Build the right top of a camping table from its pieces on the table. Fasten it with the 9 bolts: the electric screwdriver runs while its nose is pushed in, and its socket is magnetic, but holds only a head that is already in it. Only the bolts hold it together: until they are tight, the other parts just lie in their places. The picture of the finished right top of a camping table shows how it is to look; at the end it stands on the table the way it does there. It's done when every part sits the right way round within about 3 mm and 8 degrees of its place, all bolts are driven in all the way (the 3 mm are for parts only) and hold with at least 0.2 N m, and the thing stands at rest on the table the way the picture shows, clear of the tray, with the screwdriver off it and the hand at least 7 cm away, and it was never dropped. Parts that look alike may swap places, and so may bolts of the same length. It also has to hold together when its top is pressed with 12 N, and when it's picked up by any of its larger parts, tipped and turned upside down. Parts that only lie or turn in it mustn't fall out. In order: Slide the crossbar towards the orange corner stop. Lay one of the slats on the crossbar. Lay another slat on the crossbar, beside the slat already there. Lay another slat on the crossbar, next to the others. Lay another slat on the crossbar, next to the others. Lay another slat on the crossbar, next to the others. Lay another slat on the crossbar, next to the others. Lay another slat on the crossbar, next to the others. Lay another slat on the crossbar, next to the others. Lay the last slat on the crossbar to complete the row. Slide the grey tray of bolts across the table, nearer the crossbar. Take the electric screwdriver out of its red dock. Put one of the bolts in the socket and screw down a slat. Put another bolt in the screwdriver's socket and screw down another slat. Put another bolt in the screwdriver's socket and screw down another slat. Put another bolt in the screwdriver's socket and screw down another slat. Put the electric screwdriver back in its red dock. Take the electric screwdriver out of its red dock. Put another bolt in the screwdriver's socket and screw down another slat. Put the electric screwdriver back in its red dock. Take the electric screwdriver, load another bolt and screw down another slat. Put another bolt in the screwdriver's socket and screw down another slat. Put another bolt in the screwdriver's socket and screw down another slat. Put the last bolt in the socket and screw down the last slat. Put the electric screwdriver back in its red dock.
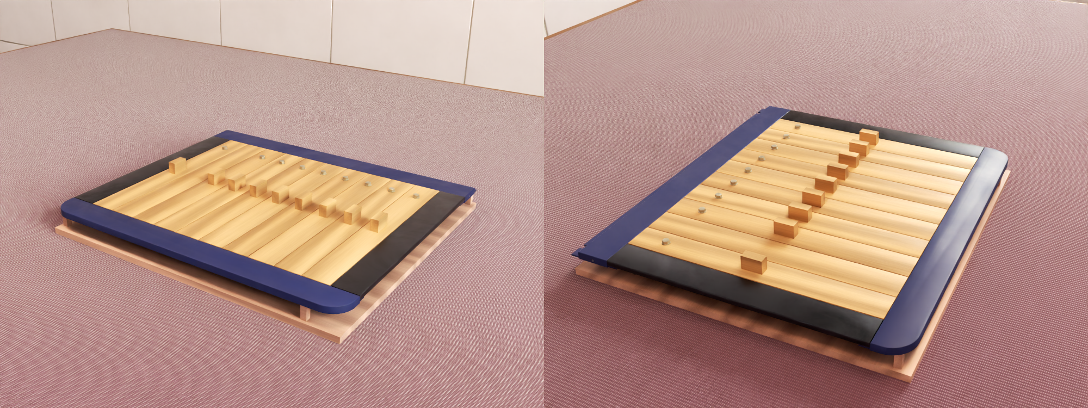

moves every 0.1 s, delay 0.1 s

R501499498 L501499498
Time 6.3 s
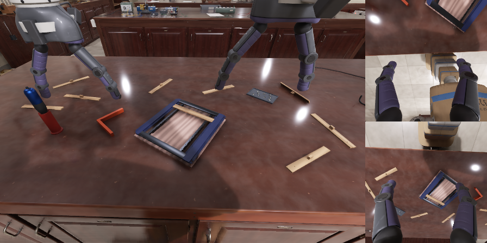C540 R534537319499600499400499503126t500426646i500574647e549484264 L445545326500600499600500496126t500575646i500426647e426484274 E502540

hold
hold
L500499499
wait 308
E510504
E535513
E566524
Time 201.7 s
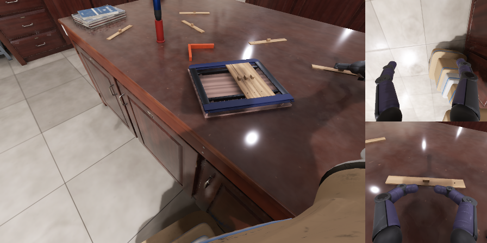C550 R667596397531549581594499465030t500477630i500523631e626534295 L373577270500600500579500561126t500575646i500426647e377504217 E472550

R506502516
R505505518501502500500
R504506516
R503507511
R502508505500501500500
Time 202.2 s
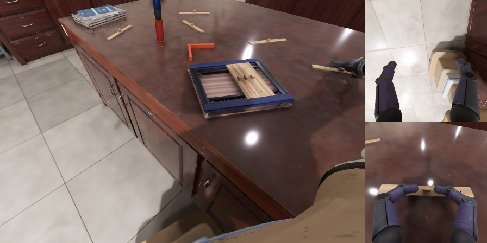C550 R670599405533549581593499463030t500477630i500523631e623544301 L373577270500600500579500561126t500575646i500426647e377504217 E472550

R501507501
R500504500
R499501499
hold
hold
Rt500502500i500498500
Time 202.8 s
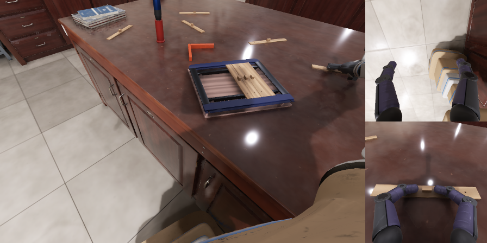C550 R670603406533549581593499462030t500477630i500523631e621549304 L373577270500600500579500561126t500575646i500426647e377504217 E472550

Rt500509500i500495500
Rt500504500
Rt500503500i500495500
Rt500501500i500495500
Rt500502500i500495500
Rt500503500i500501500
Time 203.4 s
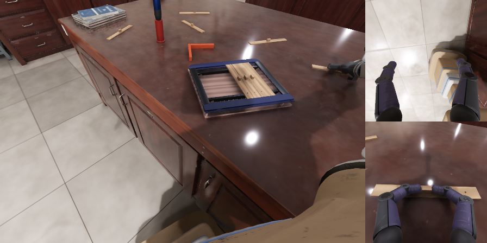C550 R670603406533549581593499462018t500482630i500517631e621549304 L373577270500600500579500561126t500575646i500426647e377504217 E472550

Rt500500499i500498499
Rt500505496i500488493
Rt500510493i500479488
Rt500511493i500481488
Rt500512494i500483491
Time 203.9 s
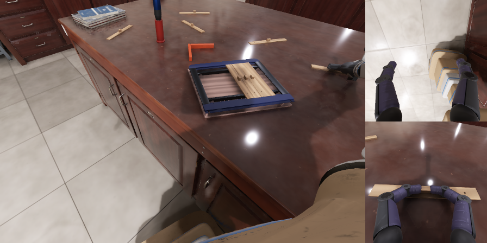C550 R670603406533549581593499462012t500485629i500513629e621549304 L373577270500600500579500561126t500575646i500426647e377504217 E472550

Rt500510495i500485492
Rt500509496i500486493
Rt500508496i500487494
Rt500507497i500489495
Rt500506497i500490495
Ri500490495
Rt500505497i500491496
Ri500492496
Rt500504498
Ri500493497
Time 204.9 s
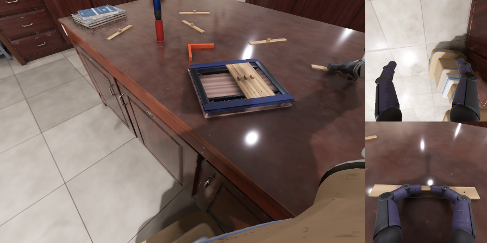C550 R670603406533549581593499462013t500484629i500514630e621549304 L373577270500600500579500561126t500575646i500426647e377504217 E472550

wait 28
R499496498
R499494498
R500489498
R499485499
R499485498
R500487498
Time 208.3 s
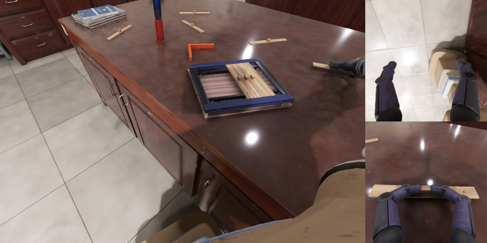C550 R670599406533549581593499462013t500484629i500514630e622546303 L373577270500600500579500561126t500575646i500426647e377504217 E472550

R500491498
hold
hold
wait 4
R499497499 L500497499
R500492499 L500492499
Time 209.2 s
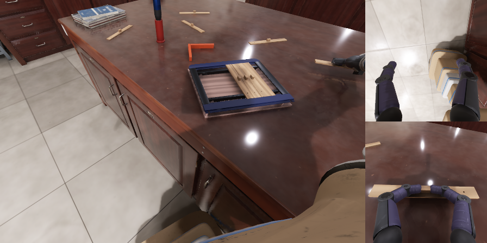C550 R670596406533549581593499462013t500484629i500514630e622545303 L373577270500600500579500561126t500575646i500426647e377504217 E472550

R500484498e499490501 L500485499e502486502
R500476498e499481501 L500478498e502477501
R500470498501500500500e498475501 L500472498e501471502
R498469498e498474502 L499470499e501469503
R498466499e498471502 L499467499e501466503
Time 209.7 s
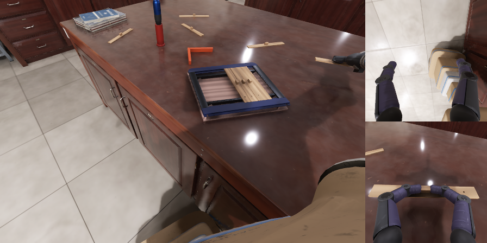C550 R670594408533548581593500462013t500484629i500514630e622545303 L373575271500600500579500561126t500575646i500426647e377502218 E472550

R499466498e497469503 L499467499e499465503
R499466498e496468504 L500468499e497465503
R499470498e495469505 L500472499e495467504
R499475499e494473506 L500477499e494471504
R499482499500500500500e494479506 L500485499e492478504
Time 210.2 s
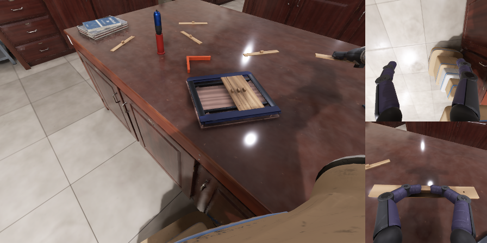C550 R669591409533549581593500462013t500484629i500514630e622544304 L372571273500600500579500561126t500575646i500426647e379500220 E472550

R500489498 L499491499e492486504
Re496498503 L499498498
Re498505501
hold
hold
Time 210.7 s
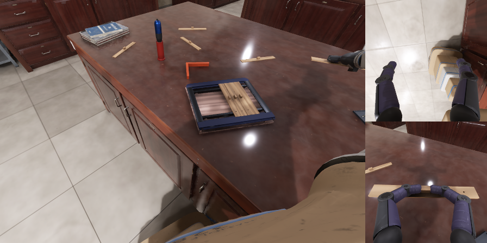C550 R668596411533549581593500463013t500484629i500514630e620545307 L371577274500600500579500561126t500575646i500426647e377503222 E472550

hold
B501500499
B505503492
B515507479
B526511464
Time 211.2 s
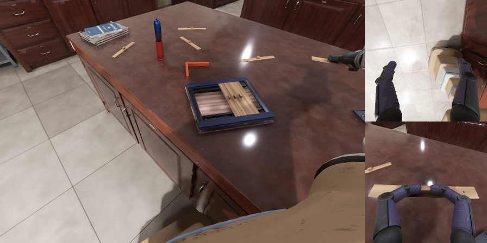C550 R668596411533549581593500462013t500484629i500514630e620546307 L371576274500600500579500561126t500575646i500426647e377503222 E472550

B534514453
B540517444
B542517441
B541517443
B537516448
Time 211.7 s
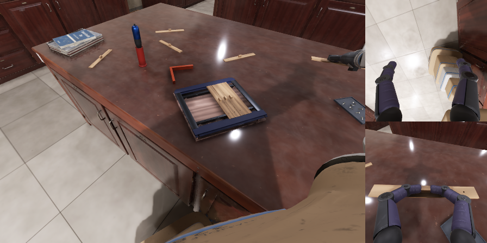C550 R668595411533549581593499462013t500484629i500514630e620546305 L371576274500600500579500561126t500575646i500426647e376503225 E472550

B529512459
B520508472
B510505485
B508506487
B515513475
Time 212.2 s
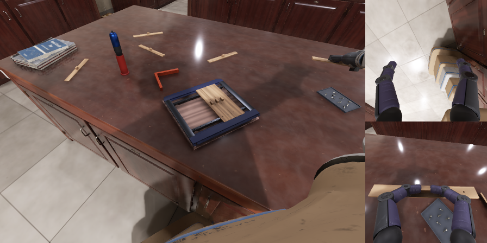C550 R668596410533549581593500462013t500484629i500514630e620546305 L371576274500600499579500561126t500575646i500426647e377503222 E472550

B524521458
B533528444
B538532437
B538532436
B535529440
